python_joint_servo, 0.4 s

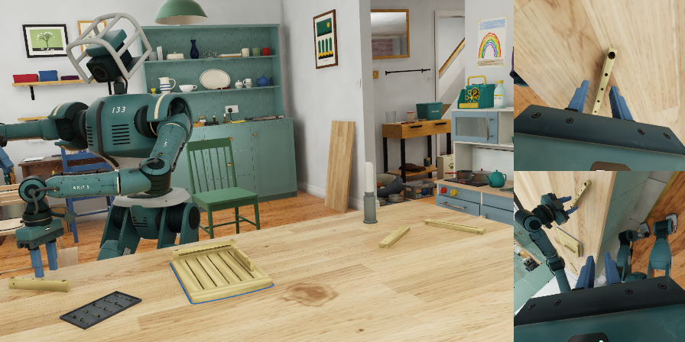R joints 83 71 -69 120 -59 72 65, 374 -173 293, 1 64 -76, -28 -73 -62, 18. L joints 61 19 -65 72 60 -94 -39, 537 110 54, 0 0 -100, 100 10 0, 38. Torso joints 373. Base. Camera 1344 1057 447, -91 -39 -16, -38 92 -8
right.servo_j([1.454, 1.237, -1.212, 2.097, -1.025, 1.265, 1.130])
right.gripper.move(0.018)
left.servo_j([1.068, 0.333, -1.142, 1.254, 1.048, -1.640, -0.672])
left.gripper.move(0.038)
torso.move(0.373)
base.move(0.000, 0.000, 0.000)

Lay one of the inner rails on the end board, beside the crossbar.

right.servo_j([1.449, 1.239, -1.214, 2.099, -1.028, 1.260, 1.127])
left.servo_j([1.038, 0.304, -1.175, 1.153, 1.026, -1.551, -0.719])
torso.move(0.375)
